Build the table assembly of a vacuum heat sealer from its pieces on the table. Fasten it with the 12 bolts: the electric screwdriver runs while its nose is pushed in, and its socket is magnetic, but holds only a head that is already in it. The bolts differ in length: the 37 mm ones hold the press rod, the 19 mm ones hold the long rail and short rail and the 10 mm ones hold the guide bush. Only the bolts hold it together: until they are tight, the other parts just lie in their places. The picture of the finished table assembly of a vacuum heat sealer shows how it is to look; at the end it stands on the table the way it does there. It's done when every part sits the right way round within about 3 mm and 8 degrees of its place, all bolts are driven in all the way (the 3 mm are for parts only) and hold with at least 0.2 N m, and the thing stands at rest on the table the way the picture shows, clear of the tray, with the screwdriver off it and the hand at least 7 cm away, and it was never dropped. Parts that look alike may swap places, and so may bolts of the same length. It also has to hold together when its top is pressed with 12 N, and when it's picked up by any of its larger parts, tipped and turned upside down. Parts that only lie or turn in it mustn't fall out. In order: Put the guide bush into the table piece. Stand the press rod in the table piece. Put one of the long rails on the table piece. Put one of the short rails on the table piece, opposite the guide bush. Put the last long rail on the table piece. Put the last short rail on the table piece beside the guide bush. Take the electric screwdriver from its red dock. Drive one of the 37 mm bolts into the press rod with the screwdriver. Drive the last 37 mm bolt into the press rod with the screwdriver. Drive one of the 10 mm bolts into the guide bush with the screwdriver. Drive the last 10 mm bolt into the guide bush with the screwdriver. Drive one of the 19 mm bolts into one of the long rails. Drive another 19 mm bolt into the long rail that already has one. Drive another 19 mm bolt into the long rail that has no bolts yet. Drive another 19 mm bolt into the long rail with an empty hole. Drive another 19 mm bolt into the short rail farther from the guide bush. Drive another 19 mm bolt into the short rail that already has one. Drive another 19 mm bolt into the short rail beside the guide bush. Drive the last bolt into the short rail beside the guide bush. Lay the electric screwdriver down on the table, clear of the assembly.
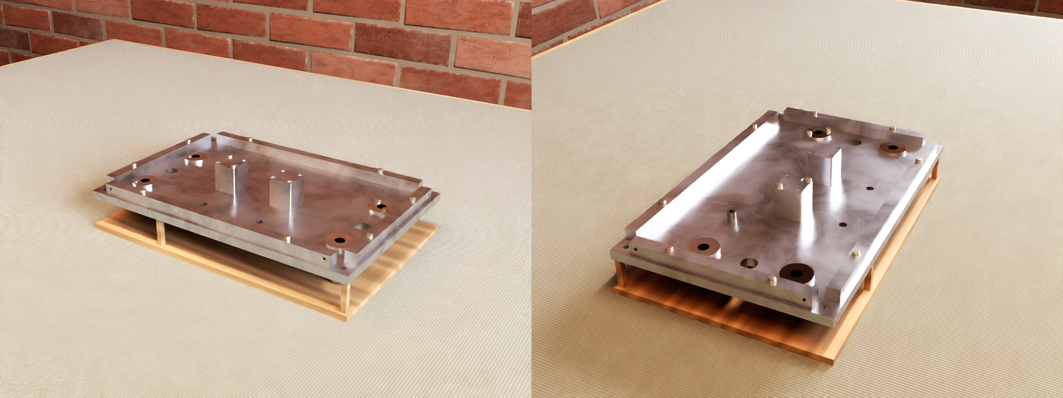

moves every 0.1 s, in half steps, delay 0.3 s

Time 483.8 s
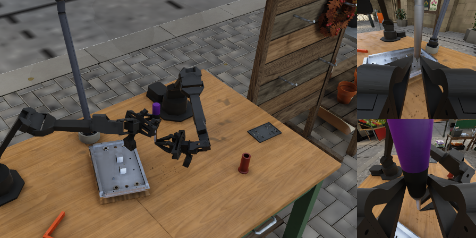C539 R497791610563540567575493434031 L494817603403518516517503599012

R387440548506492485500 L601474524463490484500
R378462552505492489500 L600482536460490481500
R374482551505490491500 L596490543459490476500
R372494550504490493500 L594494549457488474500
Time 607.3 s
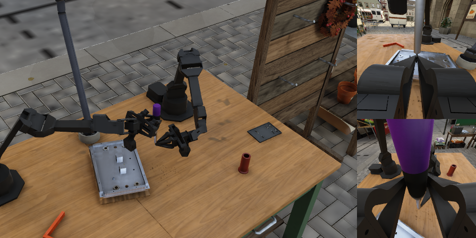C539 R497791609562542566575493434031 L496819602411513457457500590002

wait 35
L499460498489500501514
L499460498489500501510
hold
hold
hold
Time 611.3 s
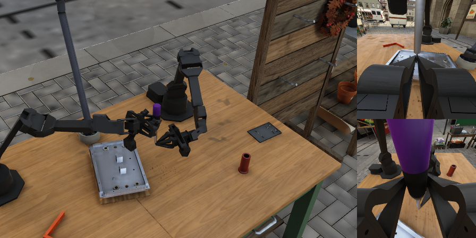C539 R497791609562542566575493434031 L496818602411512457457501590010

hold
R493462494 L506468502492500498500
R479460480503500490500 L530472512495496495500
R465462459 L557478526500494492500
R453462437503504488500 L586484542507486489500
R451464420 L606490552512482487500
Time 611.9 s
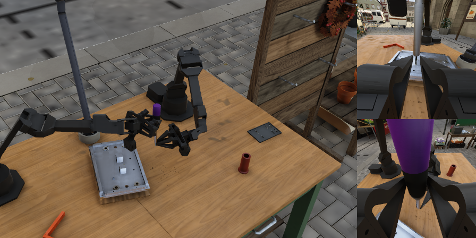C539 R497791609562543566575493434031 L496818602410512457457501590012

R455478415504508486500 L613496558515476481500
R461500421503506490500 L613500558518472478500
R470520434504506493500 L611502557519468474500
R477530446504504495500 L607502556521466475500
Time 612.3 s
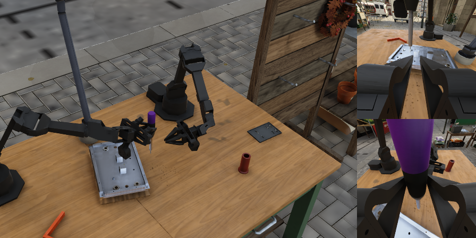C539 R492796601562543566575493434031 L508819608414520453451498587012

R485526465504504495500 L603504555523466475500
R491516479504502495500 L599504554523464477500
R498504493 L597506554525464478500
R502494499 L596508551524462480500
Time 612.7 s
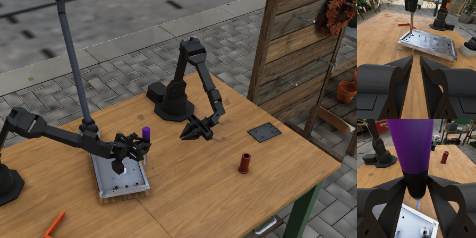C539 R487807590563544565574493433031 L525821617426536443437493578012

L598512552524462482500
L600514552524460482500
L599512554524460482500
L597510554523460484500
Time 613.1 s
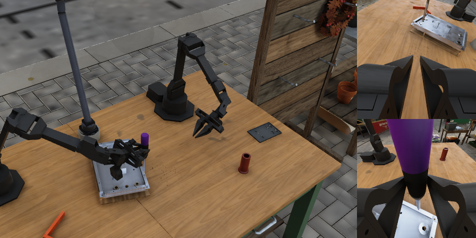C539 R486812589563543565574494433031 L540825625442553438423489563012

L594504551523460484500
L594502549523460485500
L595498547523460485500
L598496543523460485500
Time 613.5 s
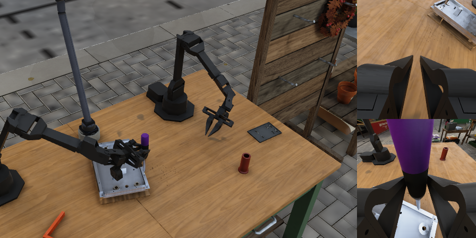C539 R487812589563543565574494433031 L555829634460566436411488543012

L600496542525460486500
L600498542525462486500
L602502543526462488500
L602506544527462491500
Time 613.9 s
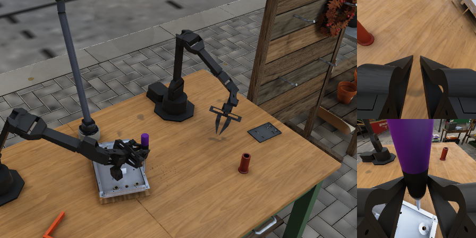C539 R487812589563543565574494433031 L570832643478578441403487518012

L604508545527460493500
L605506547527462493500
L605506547526462495500
R502474499 L605508549528462495500
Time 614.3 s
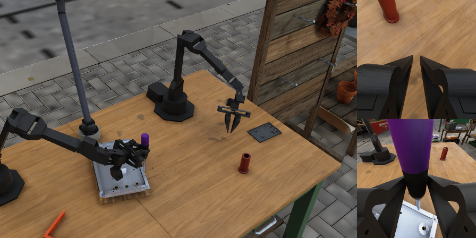C539 R487812589563543565574494433031 L582834649490586450401488498012

L603510549528464495500
L601510548530464498500
L605510549530464498500
L607508550529466500500
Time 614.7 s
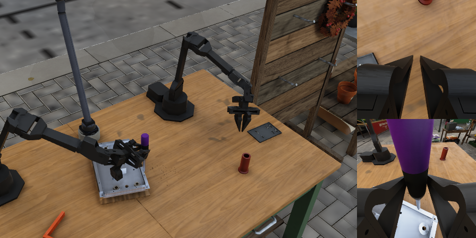C539 R487812589563543565574494433031 L599838658501594465404491473012

L605508549529468500500
L599512546527470499500
L586520540523474498500
L574526533519480497500
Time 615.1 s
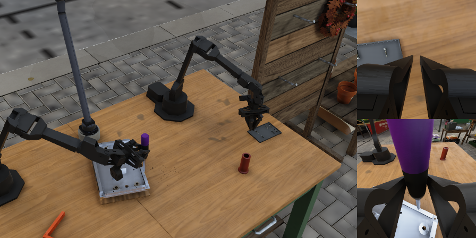C539 R487813589563543565574494433031 L611842664504598480410495457012

L556526524513486497500
L539522515507490496500
L523518508503494497500
L511512505501496498500
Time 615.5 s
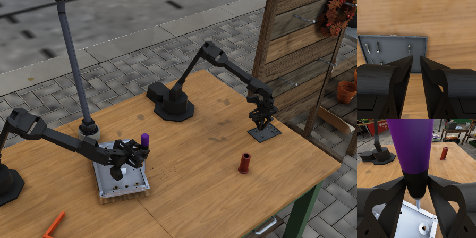C539 R487813589563543565574494433031 L623847670504600494417500445012

hold
hold
L505494504
hold
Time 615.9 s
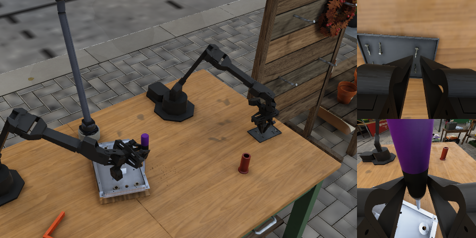C539 R486813589563543565574494433031 L625852672503600497418501443012

hold
L505492504
hold
hold
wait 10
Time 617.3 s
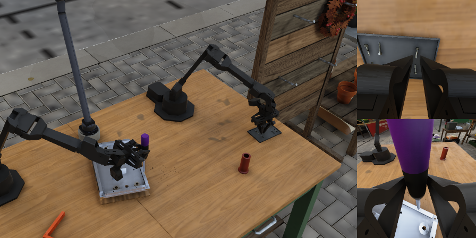C539 R486813589563543565574494433031 L625852672503600497418501443012

hold
hold
hold
hold
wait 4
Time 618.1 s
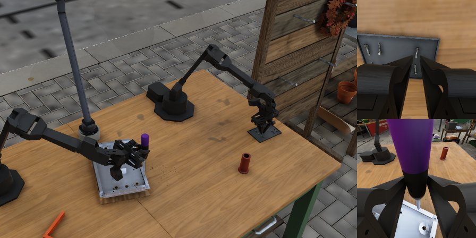C539 R486813589563544565574494433031 L625852672503600497418501443012

hold
hold
hold
hold
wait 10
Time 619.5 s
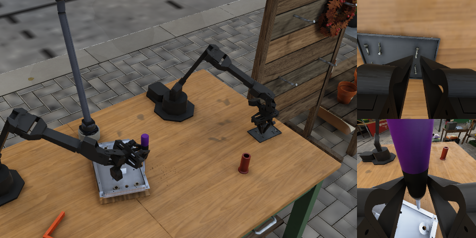C539 R486813589563544565574494433031 L625852672503600497418501443012

hold
hold
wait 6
R503474503 L506494502499502496500
R502480507502500494500 L507502504499512496500
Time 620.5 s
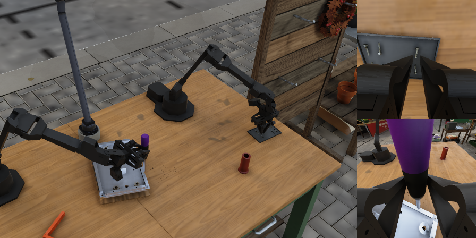C539 R486813589563544565574494433031 L625852672503600497418501443012

R501486513 L507510504501518496500
R500488515 L505514505
R500488515504498495500 L505512505501508498500
R501484513 L503508503
R502482507 L505504504
R501482502501500496500 L506502502
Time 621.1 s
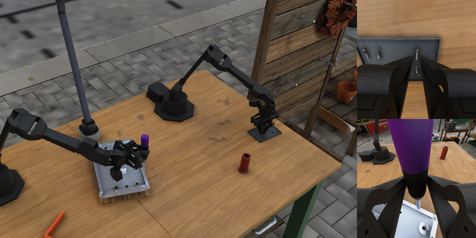C539 R486814589563544564573494432031 L625854672504600497414502449012

R502480501 L506500502
L503498503
L503498503
hold
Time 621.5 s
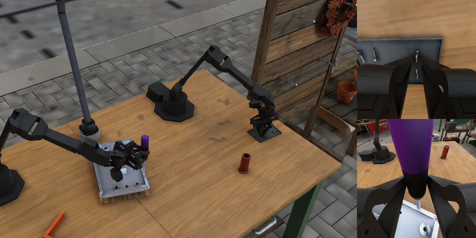C539 R486815590563543565574494433031 L625857672504600497414502450012

L503498503499500498488
hold
L505498505
hold
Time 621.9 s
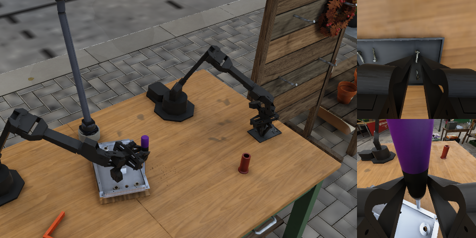C539 R486816590562544565574494433031 L625857672504600497414502450012

hold
hold
hold
L506498508501500498500
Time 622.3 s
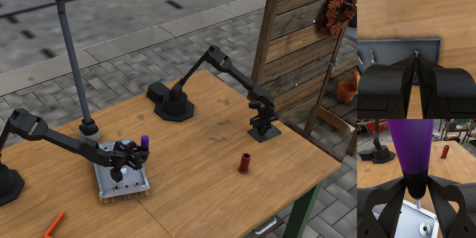C539 R486816590562544565574494433031 L625857672504600496414501450001

hold
hold
hold
hold
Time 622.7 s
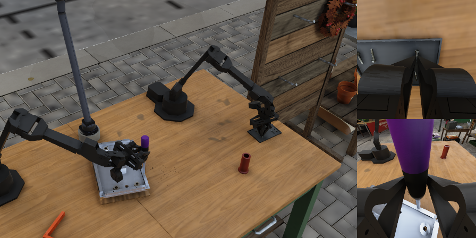C539 R486816590562544565574494433031 L625857672504600496414501450001

hold
hold
hold
hold
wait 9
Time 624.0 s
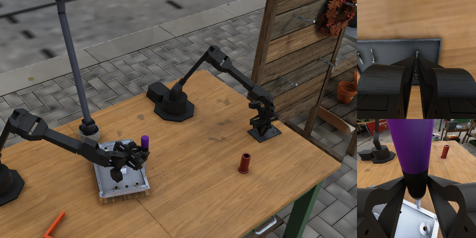C539 R486816590562544565574494433031 L625857672504600496414502450002

hold
hold
hold
hold
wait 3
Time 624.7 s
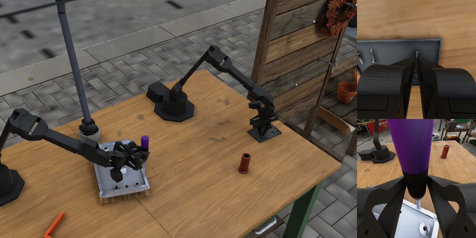C539 R486816590562544565574494433031 L625857672504600496414502450002

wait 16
L504494507
R504476501 L498470501497502497500
R503478503504500495500 L486442492493506494500
R503482503 L468418479486512492500
R503484503 L454400465478518488500
R499488502 L433408450473524486500
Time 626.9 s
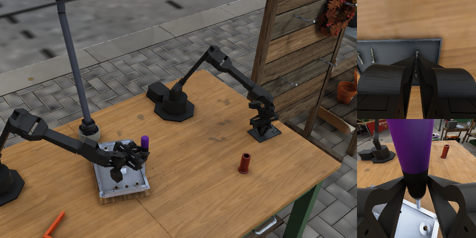C539 R486816589562544565574494433031 L625857672504600496413501450002

R499492502501500496500 L414424441468530487500
R497496503501500498500 L403440438466532489500
R495504503 L399448439465534490500
R493510502498498501500 L398456441465534490500
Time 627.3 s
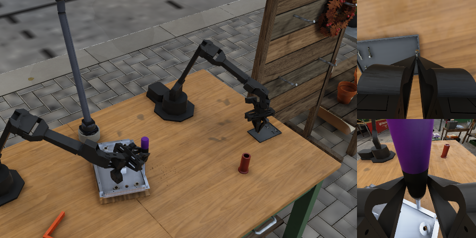C539 R486818589562544565574494433031 L616847668505599487409499458002

R494516500497498503500 L399460443465536492500
R494516500 L399464443464536494500
R494516500 L401466444466536497500
L400466441466536497500
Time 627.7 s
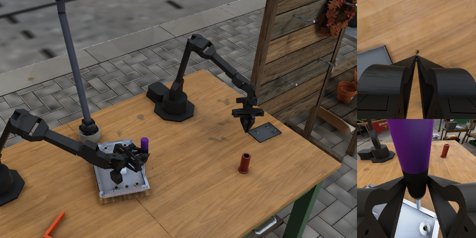C539 R486818589563543565574494433031 L600842659503595469403496477002

R496516499 L399466439467536499500
L399466439466538501500
R496518499 L397466438466538501500
L400466441468538504500
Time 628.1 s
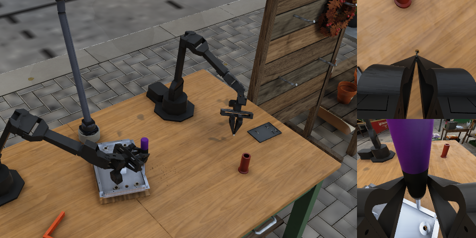C539 R486818589562543565574494433031 L585840651495589454400494499002

L402466442467538506500
L401470444469540508500
L403474446468540510500
L401478444470540510500
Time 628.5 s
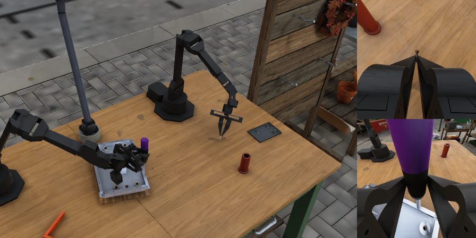C539 R486818589562543565574494433031 L569837642482580443402493521002

R496518499 L402482440472538513500
L403482438471538515500
L403480436471538517500
L404474434469540516500
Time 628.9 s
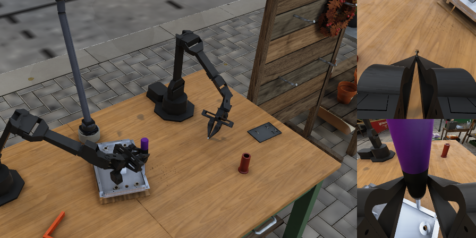C539 R486819589562543565574494433031 L554834634465569437410494543002

L404468432469538516500
L400464433468538518500
L393462436468538520500
L389464436469538523500
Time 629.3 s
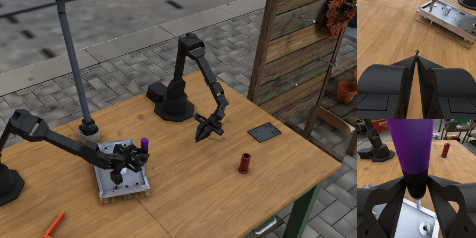C539 R486819589562543565574494433031 L539833625446556437421493562002

L385466435468536525500
L386468433470534525500
R496516499 L387468434470532525500
L395468436475528524500
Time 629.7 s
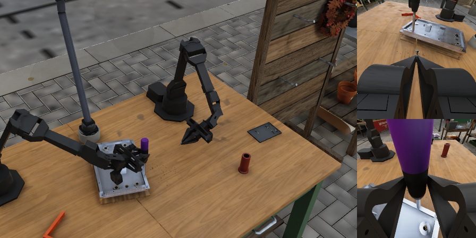C539 R486819589562544565574494433031 L522830616428540443436496577002

R496518499 L404468441477524525500
L420468451480520521500
R494518500 L438470462481514516500
L455474473485510510500
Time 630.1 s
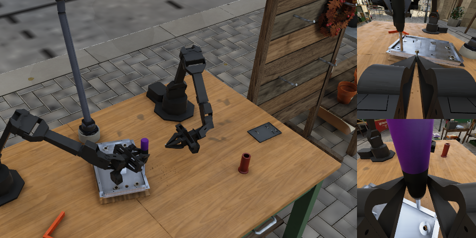C539 R486819589562544565574494433031 L505827607415523452451498587002

R494516498 L472478480488506507500
hold
R494516498 L492482490
hold
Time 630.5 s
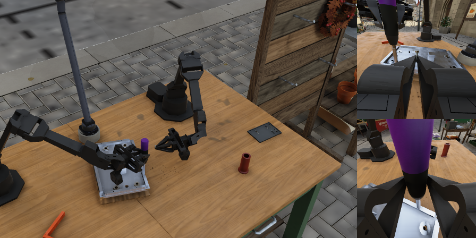C539 R486819589562543565574494433031 L495825602410513458458500591002

R494518498
hold
hold
R496518499
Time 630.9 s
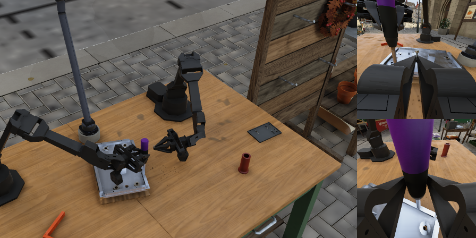C539 R486819589562543565574494433031 L494825602410512459458501591002

hold
hold
R496518499
hold
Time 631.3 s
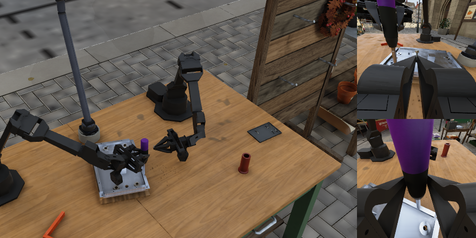C539 R486819590562543565574494433031 L494825602410512459458501591002

R496518499
hold
hold
hold
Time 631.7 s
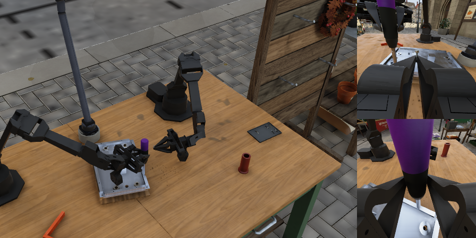C539 R486820589562543565574494433031 L494825602410512459458501591002

hold
hold
hold
hold
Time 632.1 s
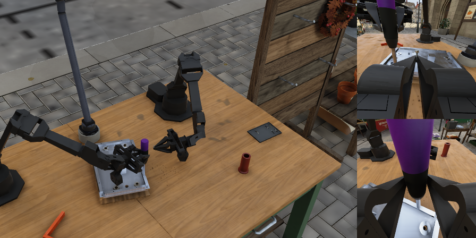C539 R486820589562544565574494433031 L494825602410512459458501591002

hold
hold
hold
hold
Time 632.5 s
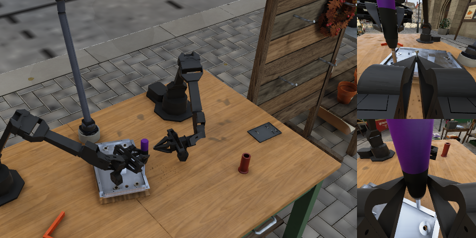C539 R486820589562544565574494433031 L494825602410511459458501591002

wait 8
R498502499498500499500
R502474499499500496500
R505452497501500490500
R504434499501502488500
R506426500500502485500
R506420502
R504410501
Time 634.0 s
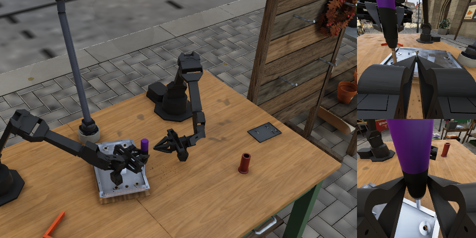C539 R486819589562543565574494433031 L494825602410511459458501591002

R504396499
R503384497
R505370497502502484500
R505378497
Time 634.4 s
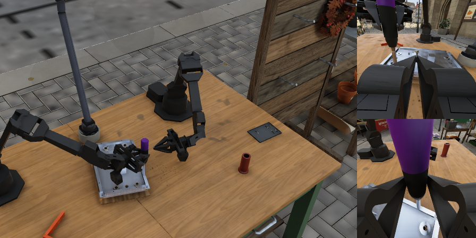C539 R486819590562544565574494433031 L494825602410511459458501591002

hold
hold
hold
hold
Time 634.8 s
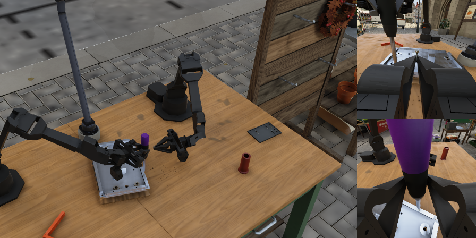C539 R486812590563544565574494433031 L494825602410511459458501591002

hold
hold
hold
hold
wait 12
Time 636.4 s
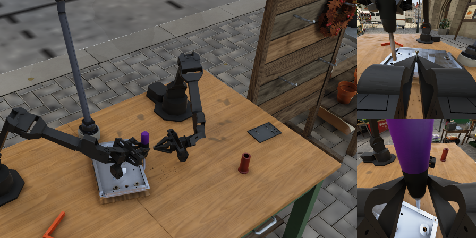C539 R487811590563544565574494433031 L494825602410511459458501591002

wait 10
R505416505 L497486495496506499500
R509396521 L497486495497514497500
R518380540502498486500 L497486495497522495500
R522372562 L495486495498528493500
R528376578501494488500 L495484495497534495500
R534394582 L495484496497538495500
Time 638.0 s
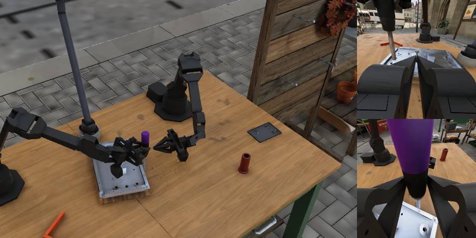C539 R487809589563544564573494432031 L494825602409512461460501592002

R535410578 L493484496498540499500
R531422569 L492484498498542501500
R522426558 L492482498497540503500
R515434545 L492482498495536505500
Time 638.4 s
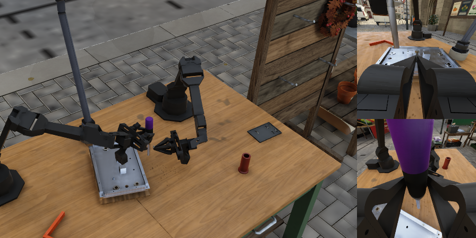C539 R491797599563543565574494433031 L494825601404515476476501597002

R510444532503498490500 L494484498495528505500
R507454519 L494484498495522505500
R506458510 L497486497496516505500
R503458505 L497484495497512503500
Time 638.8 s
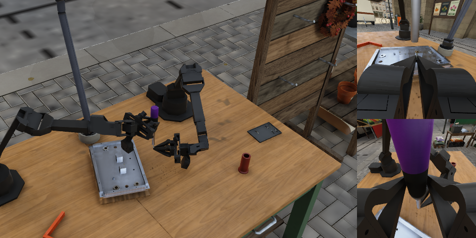C539 R495792608562543565575493434031 L493824601401514496496500600002

hold
hold
L495486496
hold
